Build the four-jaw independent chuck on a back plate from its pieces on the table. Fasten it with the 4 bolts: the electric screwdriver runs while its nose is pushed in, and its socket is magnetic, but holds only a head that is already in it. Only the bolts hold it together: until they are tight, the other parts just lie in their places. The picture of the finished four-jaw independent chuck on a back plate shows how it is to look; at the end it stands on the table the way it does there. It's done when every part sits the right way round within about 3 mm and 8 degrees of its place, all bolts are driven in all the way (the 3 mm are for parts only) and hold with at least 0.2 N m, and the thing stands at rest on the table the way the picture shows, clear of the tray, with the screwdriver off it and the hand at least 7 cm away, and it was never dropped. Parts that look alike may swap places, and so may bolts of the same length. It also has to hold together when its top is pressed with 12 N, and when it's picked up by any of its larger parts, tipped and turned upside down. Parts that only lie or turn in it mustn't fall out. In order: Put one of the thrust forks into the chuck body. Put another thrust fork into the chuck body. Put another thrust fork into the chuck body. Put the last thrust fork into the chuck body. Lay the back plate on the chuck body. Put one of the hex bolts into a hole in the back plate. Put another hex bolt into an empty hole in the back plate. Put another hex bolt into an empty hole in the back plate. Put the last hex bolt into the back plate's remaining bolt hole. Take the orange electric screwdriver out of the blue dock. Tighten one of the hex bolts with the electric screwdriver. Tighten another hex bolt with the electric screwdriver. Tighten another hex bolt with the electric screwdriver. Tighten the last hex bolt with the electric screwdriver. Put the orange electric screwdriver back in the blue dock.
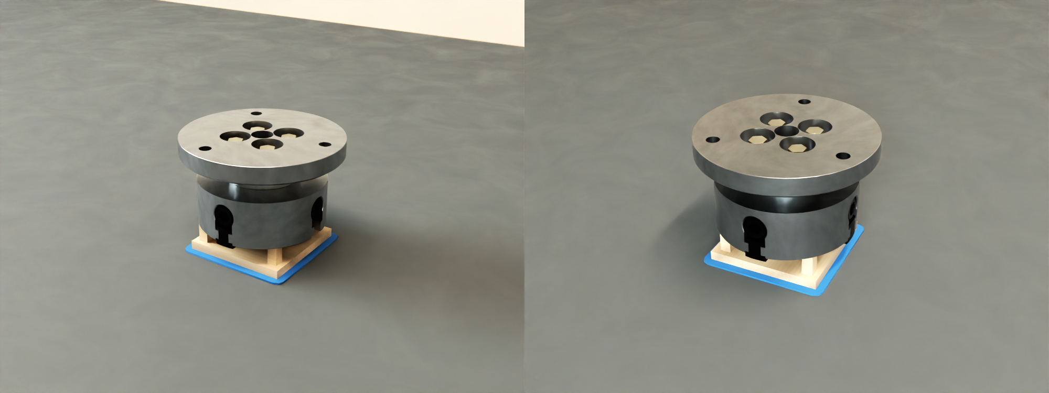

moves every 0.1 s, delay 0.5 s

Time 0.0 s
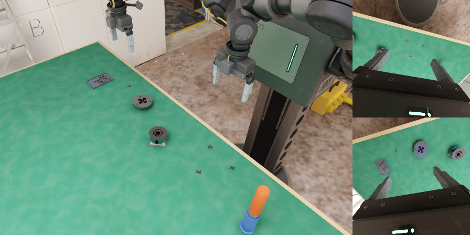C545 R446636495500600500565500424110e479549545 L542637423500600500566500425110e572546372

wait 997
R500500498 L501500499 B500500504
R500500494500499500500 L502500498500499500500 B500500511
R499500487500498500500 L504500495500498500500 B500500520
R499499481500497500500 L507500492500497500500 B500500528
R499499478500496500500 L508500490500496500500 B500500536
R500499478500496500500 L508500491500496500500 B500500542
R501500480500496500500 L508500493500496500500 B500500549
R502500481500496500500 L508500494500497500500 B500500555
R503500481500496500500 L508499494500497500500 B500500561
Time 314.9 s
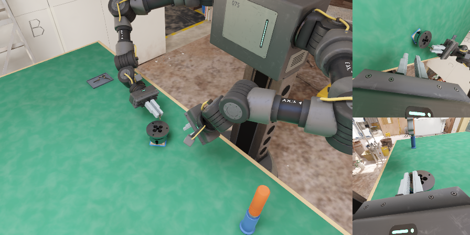C545 R484680440561526425425487434010e441621544 L509666405465582545449443564018e589596349

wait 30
R500500497
R500500492499500501500
R501501485498499502500
R502502478497499503500
R502502476497499504500
R502502480497499503500
R501502487
R501503493499500501500
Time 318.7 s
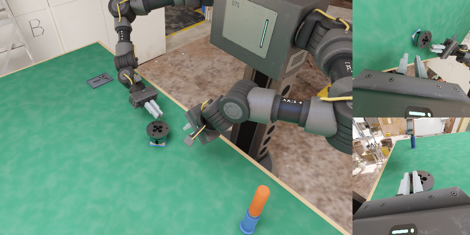C545 R483681439561526425426487434010e441621543 L509665405465582545449443564018e589595349

R501503497
R501504499
R501505499
R500506499
R500506500
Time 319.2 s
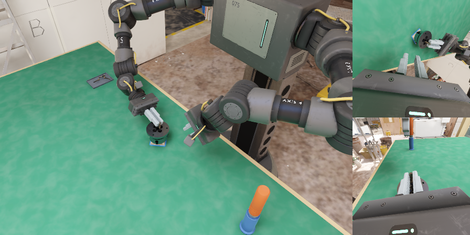C545 R484682430562525426428481434010e442624534 L509666405465582545449443564018e589595349

R500506501
R500505501
R500503500499500499500
hold
R500501500498500498500
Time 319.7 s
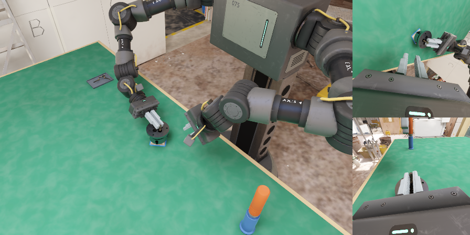C545 R484684429561525425428480434010e443626533 L509665405465582545449443564018e589595349

R500501500497500498500
R500501501496500496500
R499501501495500495500
R499502501494500495500
R499501501495500496500
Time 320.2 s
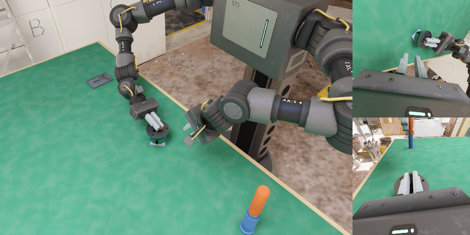C545 R484686429562524425428480434010e443628532 L509665405465582545449443564018e589595349

hold
hold
hold
hold
hold
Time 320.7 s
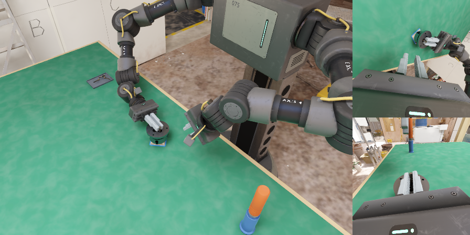C545 R484687429563515424426480435010e445633533 L509665405465582545449443564018e589595349

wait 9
R500501500
hold
hold
hold
hold
hold
R500499500500500500515
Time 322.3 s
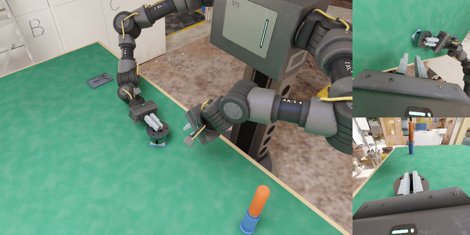C545 R484687429563512424426480436010e446635534 L509665405465582545449443564018e589595349

R500499500500500500507
hold
hold
hold
hold
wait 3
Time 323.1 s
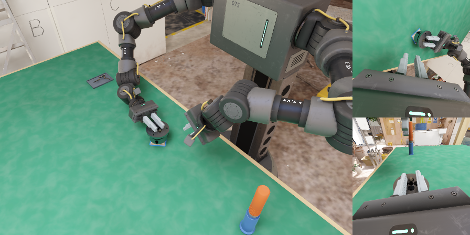C545 R484687429563512424426480436025e446635534 L509665405465582545449443564018e589595349

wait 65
R499499502
R497497504
R493493508502501499500
R489488513506501496500
R483488520516503489500
R476493528530507480500
R472498534539511473504e491471530
R472500535542514471500
R472502534543516472500
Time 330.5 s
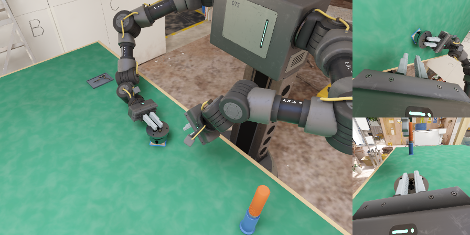C545 R483686431563512423426481436017e445634535 L509666405465582545449443564018e589595349

R471504534543518473500
R470506535542521473500
R470506535541523474500
R469505535540526475500
R470505535539528476503
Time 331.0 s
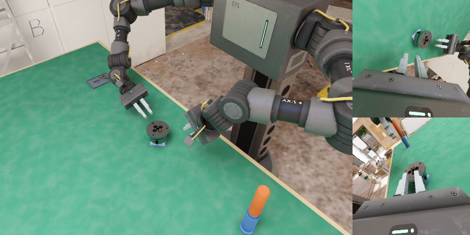C545 R471683444560529425421538452020e441622549 L509666405465582545448443564018e589596349

R470506535539531477500
R469506536538533478497e501484509
R468506536536535480500
R468506536535536482500
R468505537534538483500
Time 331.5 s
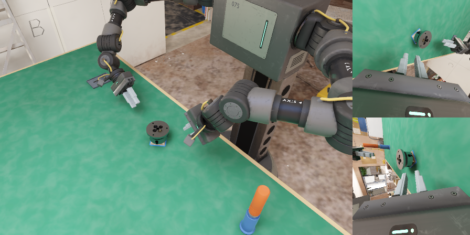C545 R456685461553553434446581522021e441612560 L509665405465582545449443564018e589596349

R469503537532540485500
R470504538531542486500
R470504537530543488500e500491503
R469504537528545490505
R468504536527547492500
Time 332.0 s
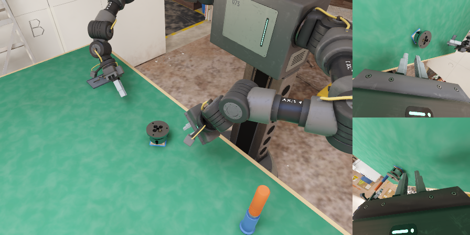C545 R441688480542574447507556583019e442606565 L509665405465582545449443564018e589595349

R468503536525548494500
R468505537524549496500
R468505537522549498500e499497498
R469505536520550499500
R469504536518551502500
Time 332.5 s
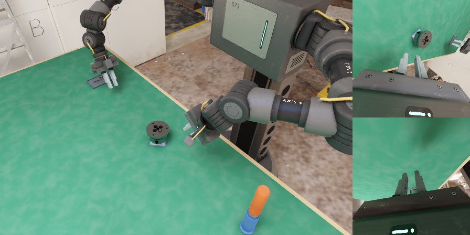C545 R426690498529589464574504568019e442602568 L510666405465582545448443564018e589596349

R470505535517551504503
R475508530514545505500
R481511522510536505500
R488512512506523504496
R494510504503511502500
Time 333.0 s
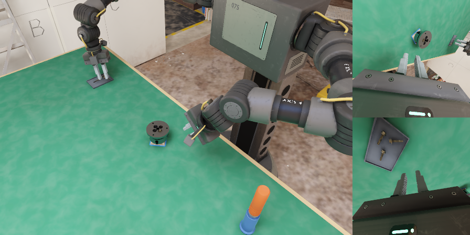C545 R411692517513598483598484487024e443601569 L509666405465582545448443564018e589596349

R498506500
hold
hold
hold
R500500500
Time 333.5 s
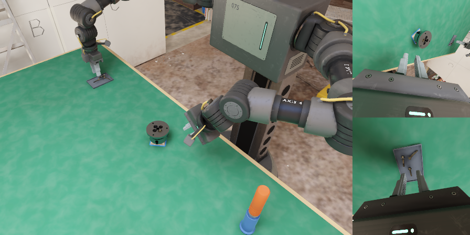C545 R400696530501600499567498426027e442604568 L509665405465582545449443564018e589596349

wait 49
R500500500500500500497
R500503500
R501508500500500500490
R501513500500499500495
R501515501
R500514501
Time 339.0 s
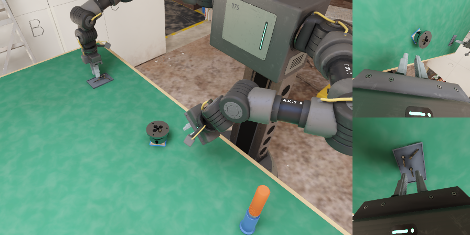C545 R399698530500600499565499424022e442605567 L509665405465582545449443564018e589596349

R500511500
R500508500
R500505500
hold
hold
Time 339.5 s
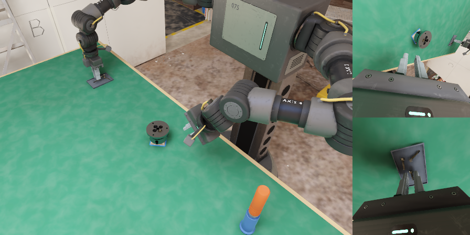C545 R400703530500600499566499425014e442608566 L509665405465582545449443564018e589596349

R500499500500500500486
hold
hold
hold
hold
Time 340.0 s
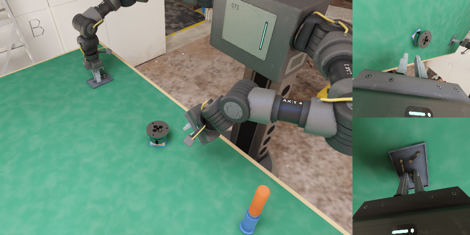C545 R400706530500600499566499425014e442610565 L509665405465582545449443564018e589596349

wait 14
R501496500
R502490499500497500500
R506481495497488498500
R512476488494476496500
R520475478490463495500
R526476471487453496500
R531478467485449497500e502486507
